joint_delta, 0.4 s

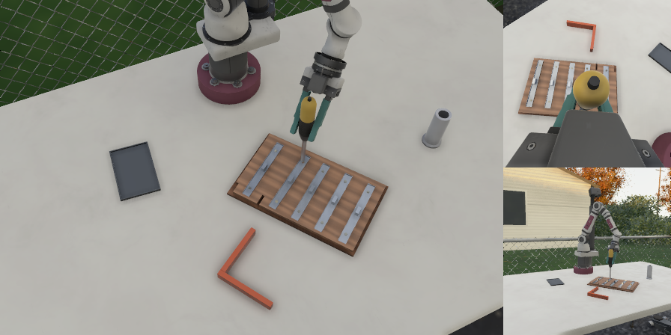R joints -32 19 130 -73 53 120, 337 37 147, 36 -50 -79, -81 -58 0, 32. Camera 942 -367 1071, -51 23 -83, 42 91 0

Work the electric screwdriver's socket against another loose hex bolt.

R503500500505496496468
